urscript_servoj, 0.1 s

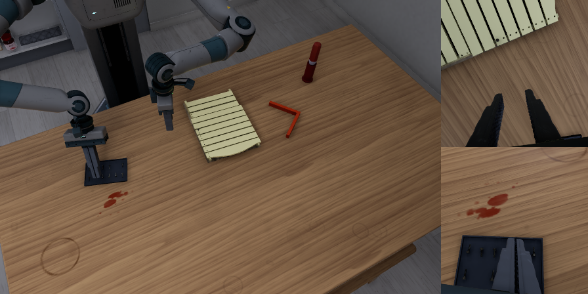R joints 92 45 -122 120 -137 68 -63, 609 -270 39, 47 -12 -88, -40 -91 -8, 2. L joints 74 18 -76 100 -104 101 148, 575 23 121, 0 0 -100, 94 -34 0, 36. Torso joints 681. Base. Camera 1363 -198 1133, -50 27 -82, 46 89 2
servoj([1.6062, 0.7776, -2.1362, 2.0903, -2.3883, 1.1868, -1.1013]) # right
rq_move(251) # right
servoj([1.2830, 0.3146, -1.3231, 1.7404, -1.8222, 1.7658, 2.5851]) # left
rq_move(183) # left
set_torso([0.681])
set_base([0.000, 0.000, 0.0000])

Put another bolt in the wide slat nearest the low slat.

servoj([1.5641, 0.8122, -2.0393, 2.1092, -2.3445, 1.1195, -0.9499]) # right
rq_move(254) # right
servoj([1.2738, 0.3133, -1.3240, 1.7376, -1.8281, 1.7567, 2.5913]) # left
set_base([0.000, 0.000, -0.0001])
